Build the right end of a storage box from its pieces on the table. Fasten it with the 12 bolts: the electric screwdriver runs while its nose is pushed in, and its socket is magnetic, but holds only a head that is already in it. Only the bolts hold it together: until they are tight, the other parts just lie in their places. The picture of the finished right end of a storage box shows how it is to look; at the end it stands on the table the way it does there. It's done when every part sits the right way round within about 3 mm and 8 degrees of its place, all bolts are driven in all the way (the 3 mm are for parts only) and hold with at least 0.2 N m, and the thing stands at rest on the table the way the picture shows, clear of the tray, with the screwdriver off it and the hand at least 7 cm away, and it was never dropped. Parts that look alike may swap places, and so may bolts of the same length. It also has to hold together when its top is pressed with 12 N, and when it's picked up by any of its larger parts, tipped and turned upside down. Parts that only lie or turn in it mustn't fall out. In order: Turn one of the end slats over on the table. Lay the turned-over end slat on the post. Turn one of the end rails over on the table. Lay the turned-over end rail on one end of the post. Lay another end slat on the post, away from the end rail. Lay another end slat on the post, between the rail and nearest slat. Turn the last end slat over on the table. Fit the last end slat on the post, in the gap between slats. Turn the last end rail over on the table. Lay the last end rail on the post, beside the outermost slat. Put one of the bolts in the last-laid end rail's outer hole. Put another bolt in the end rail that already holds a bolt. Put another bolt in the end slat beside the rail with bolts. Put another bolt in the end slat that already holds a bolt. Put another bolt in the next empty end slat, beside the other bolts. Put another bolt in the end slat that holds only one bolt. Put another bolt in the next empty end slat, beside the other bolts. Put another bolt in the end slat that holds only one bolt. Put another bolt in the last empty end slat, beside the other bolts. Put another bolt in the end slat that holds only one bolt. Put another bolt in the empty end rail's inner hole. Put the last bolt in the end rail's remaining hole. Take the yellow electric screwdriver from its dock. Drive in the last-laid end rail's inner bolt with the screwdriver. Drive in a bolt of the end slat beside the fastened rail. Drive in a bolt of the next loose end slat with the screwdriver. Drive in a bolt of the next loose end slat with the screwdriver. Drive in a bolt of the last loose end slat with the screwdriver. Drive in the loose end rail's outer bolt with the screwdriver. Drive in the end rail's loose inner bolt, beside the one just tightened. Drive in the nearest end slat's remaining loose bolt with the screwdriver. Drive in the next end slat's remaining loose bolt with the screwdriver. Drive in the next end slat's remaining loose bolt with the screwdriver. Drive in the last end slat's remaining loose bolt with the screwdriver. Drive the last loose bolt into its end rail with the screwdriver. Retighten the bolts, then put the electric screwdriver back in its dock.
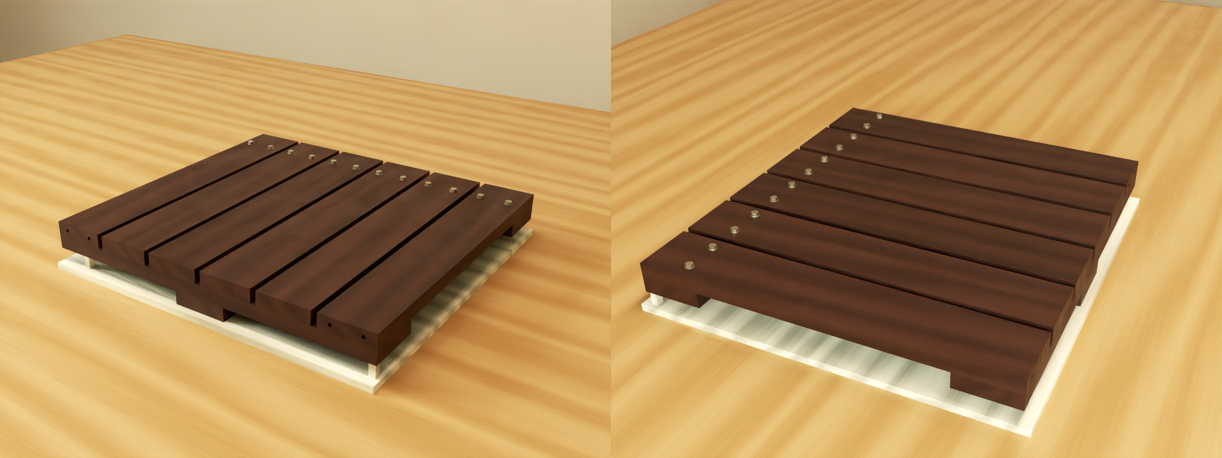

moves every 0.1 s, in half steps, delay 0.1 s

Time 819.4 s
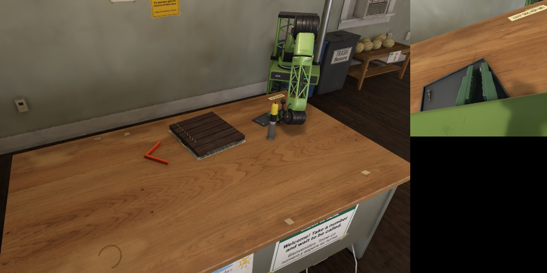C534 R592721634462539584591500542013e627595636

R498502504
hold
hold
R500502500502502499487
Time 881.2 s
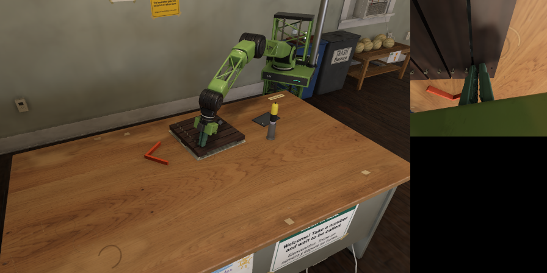C534 R493714534480597483575504434006e561619640

R500508500
R500506500
R500506500
R501508502
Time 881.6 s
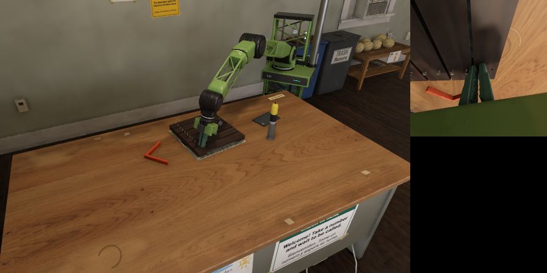C534 R493715534480596483575504434006e561619640

R500500500
hold
hold
hold
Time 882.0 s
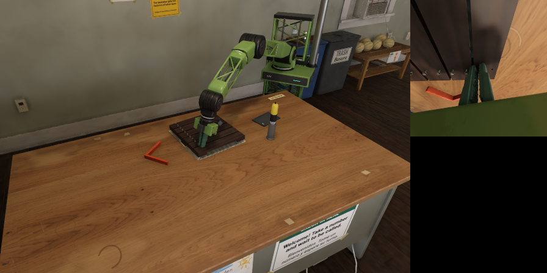C534 R493715534480597483575504434006e561620640

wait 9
R500500500500500500515
R501500502500500500507
hold
R502502499
hold
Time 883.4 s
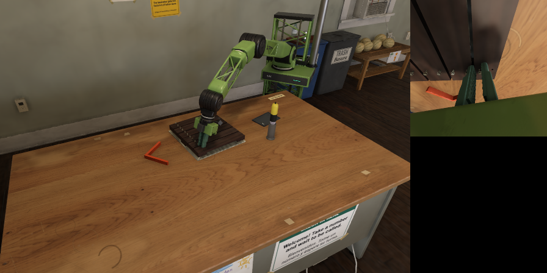C534 R493715534480597483575504434013e561619640

R500488500
R501466502
R516456516505510494500
R539462538512526486500
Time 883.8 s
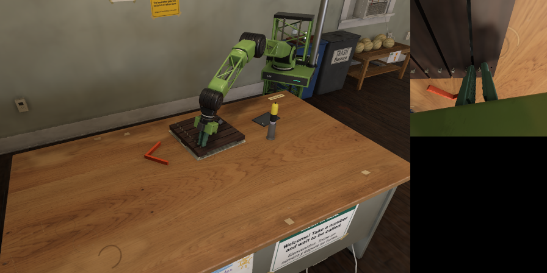C534 R493712534480597483575504434013e561617640

R558482554518536480500
R569500564519542475500
R575512567518546470500
R580510568519548467500
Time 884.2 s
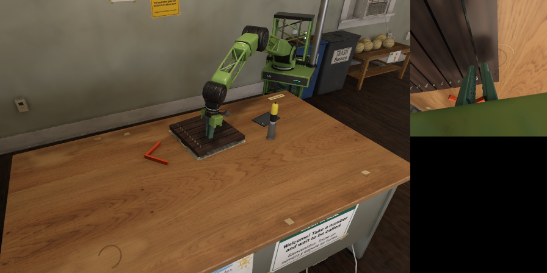C534 R505708545492600497557502418013e564609642

R582508567516546467500
R583508566512546465500
R582508564509548464500
R580508561506546464500
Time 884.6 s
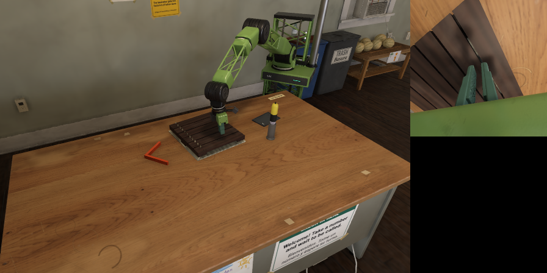C534 R522710559516598506525502403013e565600647

R579510559502546464500
R579508557499548464500
R580506554496546463500
R576508552492546464500
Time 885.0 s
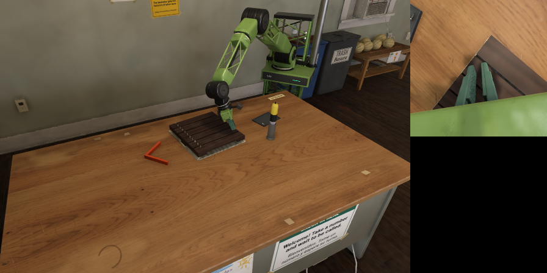C534 R540711572542591497490501401013e564589655

R573504551489546466500
R571504548487546468500
R566504544485544469500
R562504542483540473500
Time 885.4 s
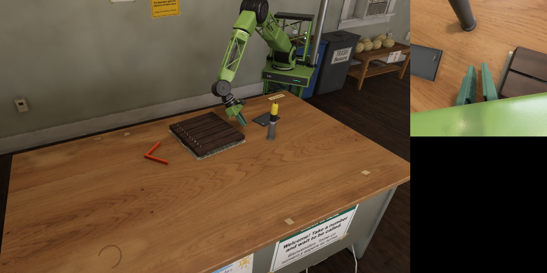C534 R556713582558577473457501410013e563578663

R559504542484538477500
R555502540483536480500
R549500539482534481500
R547502538482534481500
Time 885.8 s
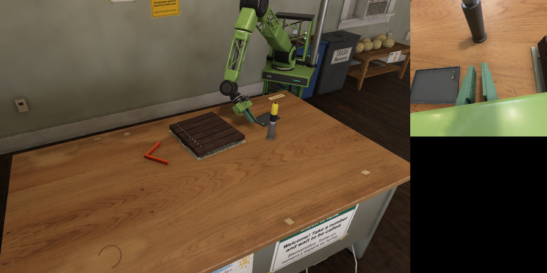C534 R569713591558561446432500426013e563572668

R545502539480534482500
R542504539480534485500
R531516530483528490500
R518530519488518494500
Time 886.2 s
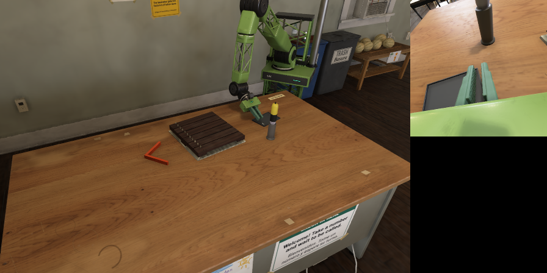C534 R579713600548545424416500447013e563572668

R509532509
R504524502499502498500
R502512499
hold
